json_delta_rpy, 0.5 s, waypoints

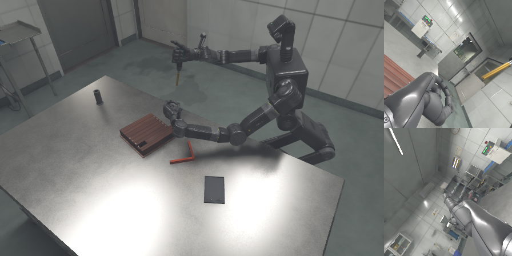R 617 153 462, 11 96 24, 98 -14 12, 0, tips 65 95 80, 22 43 70, 5 42 70, -12 39 69, -29 46 72. L 644 146 173, -26 -96 -7, -96 26 -7, 0, tips 19 -39 106, 20 -52 108, 7 -45 64, -10 -43 57, -22 -41 52. Base. Camera 476 1313 1059, 4 -73 -68, -100 -7 1

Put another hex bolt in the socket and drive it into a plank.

{"right": {"position": {"x": 12.8, "y": 1.7, "z": -12.8}, "rotation": {"roll": 0.5, "pitch": 2.1, "yaw": -8.8}, "thumb": {"thumb_x": -0.9, "thumb_y": 0.5, "thumb_z": 0.1}, "index": {"index_x": 0.3, "index_y": 1.1, "index_z": -3.4}, "middle": {"middle_x": 0.0, "middle_y": 1.5, "middle_z": -3.5}, "ring": {"ring_x": -0.5, "ring_y": 0.4, "ring_z": -3.6}, "little": {"little_x": -0.1, "little_y": 0.2, "little_z": -1.1}}, "left": {"position": {"x": -1.0, "y": -0.5, "z": 4.1}, "rotation": {"roll": 0.0, "pitch": 0.0, "yaw": 0.1}, "thumb": {"thumb_x": 0.5, "thumb_y": -2.2, "thumb_z": -1.0}, "index": {"index_x": 0.2, "index_y": 4.3, "index_z": -2.8}, "middle": {"middle_x": 0.0, "middle_y": -0.1, "middle_z": 0.0}, "ring": {"ring_x": -0.1, "ring_y": -0.1, "ring_z": -0.7}, "little": {"little_x": 0.5, "little_y": 0.8, "little_z": -0.6}}, "base": {"forward": 0.1, "left": 0.0, "turn_left": 0.0}}
